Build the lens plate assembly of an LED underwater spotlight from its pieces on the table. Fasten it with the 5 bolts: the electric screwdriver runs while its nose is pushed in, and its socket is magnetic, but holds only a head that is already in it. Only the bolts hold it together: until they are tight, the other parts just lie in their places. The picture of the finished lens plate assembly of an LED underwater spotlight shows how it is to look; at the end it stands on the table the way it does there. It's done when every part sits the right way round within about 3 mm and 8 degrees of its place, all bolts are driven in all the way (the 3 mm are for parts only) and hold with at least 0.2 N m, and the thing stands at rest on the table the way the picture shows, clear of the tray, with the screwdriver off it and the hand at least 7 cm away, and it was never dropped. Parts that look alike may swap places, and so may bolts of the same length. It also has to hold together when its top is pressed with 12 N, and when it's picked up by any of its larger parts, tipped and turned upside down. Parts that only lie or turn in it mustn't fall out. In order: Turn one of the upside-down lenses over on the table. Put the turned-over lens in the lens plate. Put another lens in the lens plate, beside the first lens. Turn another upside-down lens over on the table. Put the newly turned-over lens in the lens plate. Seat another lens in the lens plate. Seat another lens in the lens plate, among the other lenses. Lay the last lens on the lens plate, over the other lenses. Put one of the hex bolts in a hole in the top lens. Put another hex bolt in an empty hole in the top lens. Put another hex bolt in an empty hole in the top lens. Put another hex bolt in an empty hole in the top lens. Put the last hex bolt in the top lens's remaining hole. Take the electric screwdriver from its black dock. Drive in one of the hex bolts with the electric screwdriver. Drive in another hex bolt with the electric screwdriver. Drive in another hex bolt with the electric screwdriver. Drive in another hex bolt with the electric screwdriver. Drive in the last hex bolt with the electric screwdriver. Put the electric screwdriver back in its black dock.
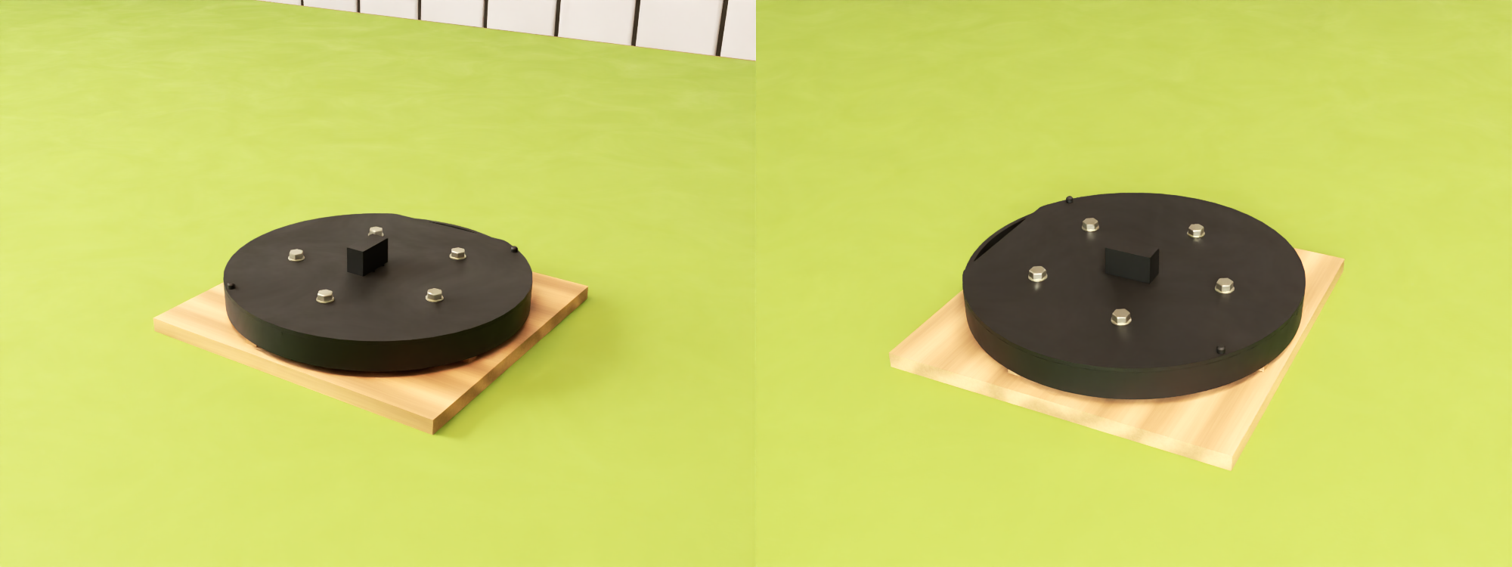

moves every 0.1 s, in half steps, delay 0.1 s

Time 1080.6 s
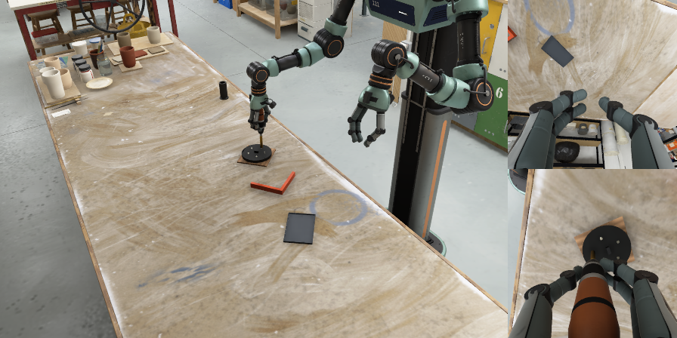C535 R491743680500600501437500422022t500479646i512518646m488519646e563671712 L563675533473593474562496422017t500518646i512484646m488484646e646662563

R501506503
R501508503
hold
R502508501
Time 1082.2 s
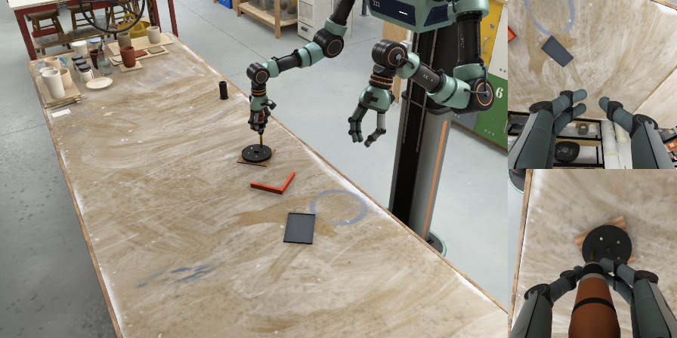C535 R491744680500600501438500422022t500479646i512518646m488519646e562671712 L563675533473593474562496422017t500518646i512484646m488484646e645662563

hold
hold
R504508501
hold
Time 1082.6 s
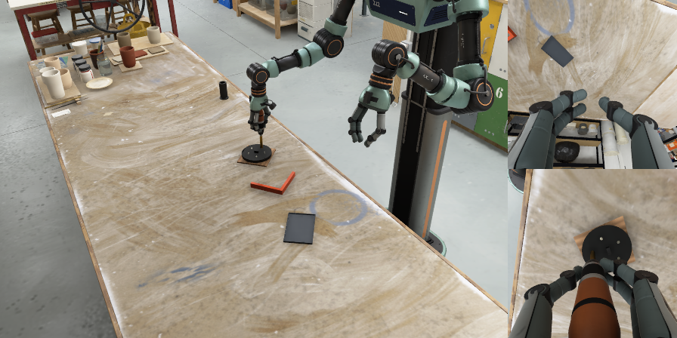C535 R491744680500600501438500422022t500479646i512518646m488519646e562671712 L563675533473593474562496422017t500518646i512484646m488484646e645662563

hold
hold
R503508503
hold
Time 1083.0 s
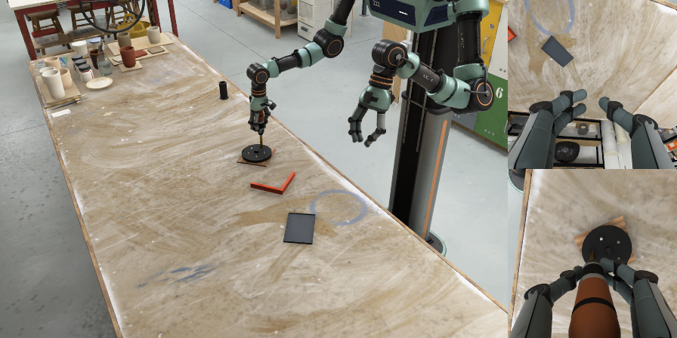C535 R491745680500600501438500422022t500479646i512518646m488519646e562671712 L563675533473593474562496422017t500518646i512484646m488484646e645662563

hold
hold
hold
hold
